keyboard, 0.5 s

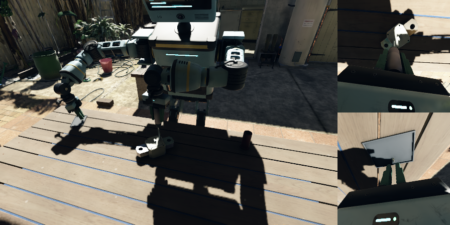R -581 656 967, 24 97 3, -13 0 99, 12. L -70 490 692, 0 100 0, -90 0 44, 33. Base. Camera 690, -2 55 83, 100 4 0

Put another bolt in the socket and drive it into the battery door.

L> f7 x33
